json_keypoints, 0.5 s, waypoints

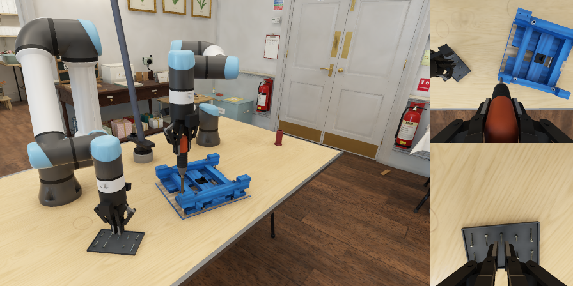R 438 -381 48, 0 2 -100, 83 55 1, 10. L 491 -158 276, -1 1 -100, 0 100 1, 36. Camera 1106 -685 624, -62 69 -38, 73 68 4
{"right": {"points": [438.2, -383.4, 167.9, 425.5, -389.7, 47.8, 450.5, -373.2, 48.0]}, "left": {"points": [491.6, -158.6, 396.1, 490.5, -129.7, 276.3, 490.7, -186.0, 275.9]}}

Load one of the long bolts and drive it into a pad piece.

{"right": {"points": [438.2, -383.3, 167.9, 425.4, -389.6, 47.8, 450.5, -373.1, 48.1]}, "left": {"points": [491.8, -158.3, 384.5, 491.0, -147.0, 264.5, 491.1, -167.9, 264.4]}}
